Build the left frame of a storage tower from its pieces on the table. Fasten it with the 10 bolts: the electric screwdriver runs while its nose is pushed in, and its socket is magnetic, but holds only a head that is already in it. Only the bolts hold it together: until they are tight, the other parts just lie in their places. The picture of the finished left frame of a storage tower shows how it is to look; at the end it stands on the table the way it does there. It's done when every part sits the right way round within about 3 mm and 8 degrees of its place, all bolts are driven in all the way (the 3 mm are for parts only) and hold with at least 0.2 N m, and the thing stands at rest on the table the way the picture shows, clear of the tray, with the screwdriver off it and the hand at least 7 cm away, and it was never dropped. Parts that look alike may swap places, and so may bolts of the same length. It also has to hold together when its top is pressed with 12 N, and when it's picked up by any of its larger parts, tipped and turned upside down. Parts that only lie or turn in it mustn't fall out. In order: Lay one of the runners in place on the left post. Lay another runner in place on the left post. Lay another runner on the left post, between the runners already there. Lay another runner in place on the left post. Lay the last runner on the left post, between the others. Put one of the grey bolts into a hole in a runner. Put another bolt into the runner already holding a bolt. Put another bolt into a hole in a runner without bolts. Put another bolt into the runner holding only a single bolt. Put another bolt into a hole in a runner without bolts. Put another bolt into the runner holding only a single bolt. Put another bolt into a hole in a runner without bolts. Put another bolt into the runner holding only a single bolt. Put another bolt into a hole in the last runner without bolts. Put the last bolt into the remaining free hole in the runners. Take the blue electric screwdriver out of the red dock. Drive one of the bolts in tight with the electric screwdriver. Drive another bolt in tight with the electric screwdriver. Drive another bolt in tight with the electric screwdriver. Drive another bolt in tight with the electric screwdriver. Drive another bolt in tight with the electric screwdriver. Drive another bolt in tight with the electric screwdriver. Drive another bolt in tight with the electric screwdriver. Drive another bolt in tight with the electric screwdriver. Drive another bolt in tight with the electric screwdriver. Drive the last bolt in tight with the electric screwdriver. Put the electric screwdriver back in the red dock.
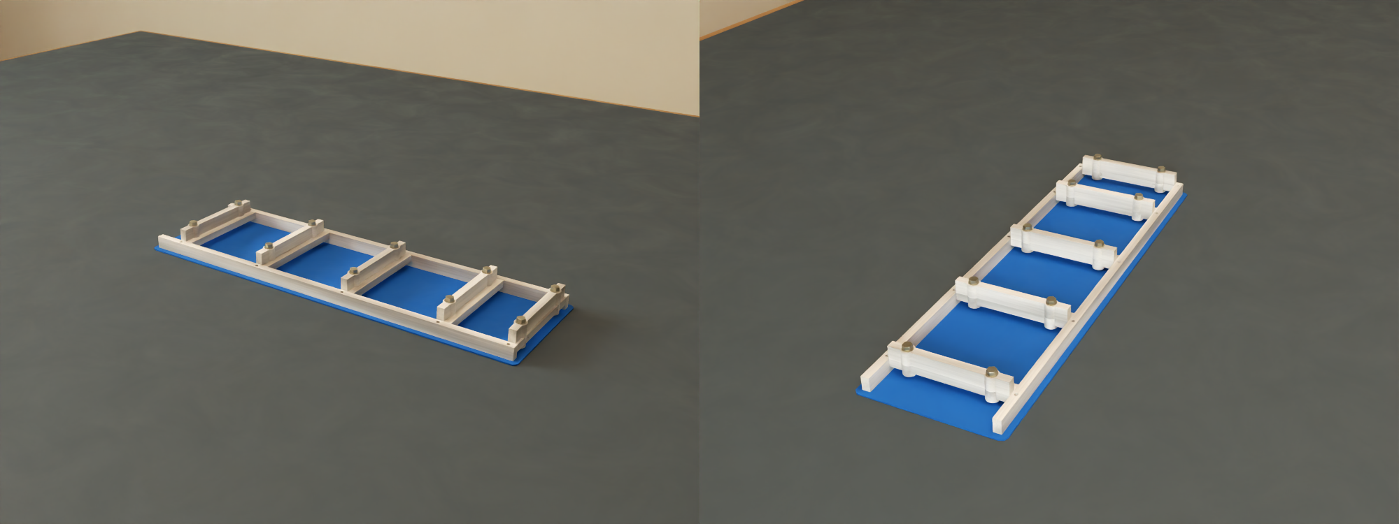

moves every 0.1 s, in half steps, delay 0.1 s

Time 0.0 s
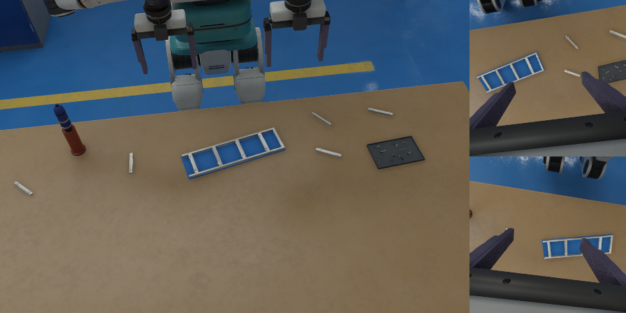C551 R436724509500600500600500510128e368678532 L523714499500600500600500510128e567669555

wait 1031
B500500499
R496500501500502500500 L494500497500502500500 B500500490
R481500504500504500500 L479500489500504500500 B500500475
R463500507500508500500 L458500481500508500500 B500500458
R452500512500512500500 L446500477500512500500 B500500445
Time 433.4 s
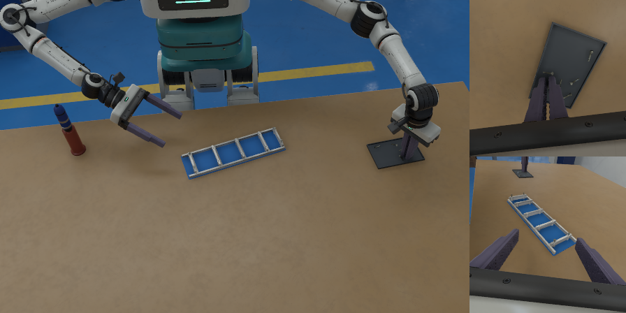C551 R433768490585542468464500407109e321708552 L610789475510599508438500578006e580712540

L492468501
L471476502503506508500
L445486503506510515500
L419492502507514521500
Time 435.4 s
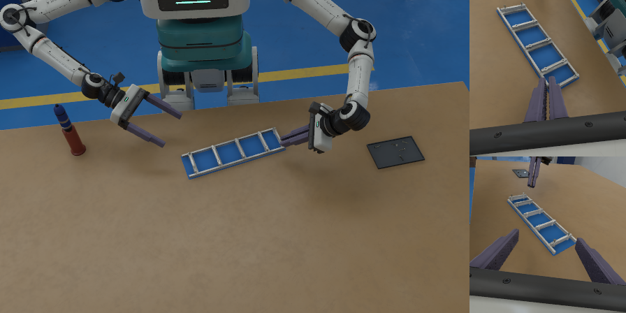C551 R433768490585542468464500407109e321708552 L513776482433569529515473595006e573724535

L402486508492512535500
L402488508490510535500
L401492506488510533500
L401494506490508533500
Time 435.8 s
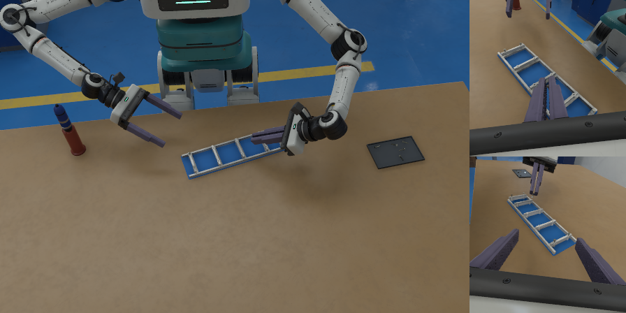C551 R433768490585542468464500407109e321708552 L491774484421552532529486595006e567731534

L403492506490506535500
L409490505488504533500
L415494501488504529500
L436502500491502523500
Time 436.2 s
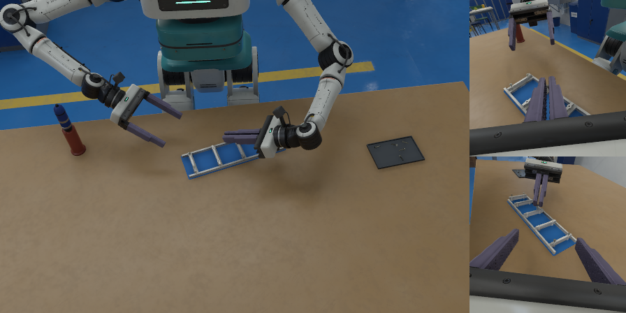C551 R433768490585542468464500407109e321708552 L470772485412533533535502594006e558741533

L457512503494502515500
L480520501497500508500
L492524501
L500524502
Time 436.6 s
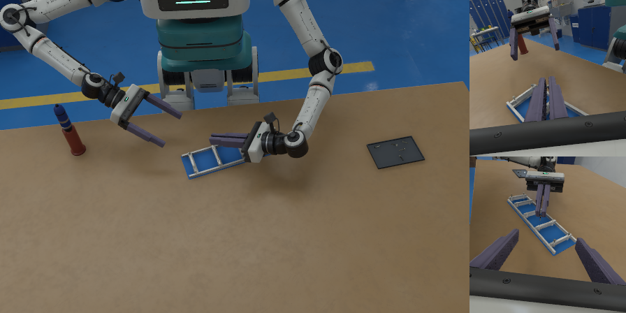C551 R433768490585542468464500407109e321708552 L462775486409525533536509593006e551746532

L500518502
L502512500
L502508500
L500506500
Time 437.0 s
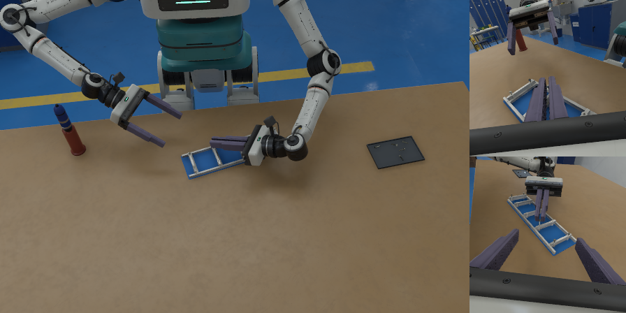C551 R433768490585542468464500407109e321708552 L462779486409525533536509593006e550747532

L500504500
L500502498
L500502498
L500502500
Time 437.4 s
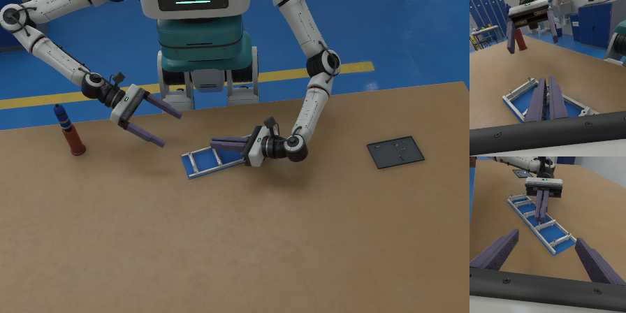C551 R433768490585542468464500407109e321708552 L462780486409525533536509593006e550747532

hold
L500502502
hold
L498502500
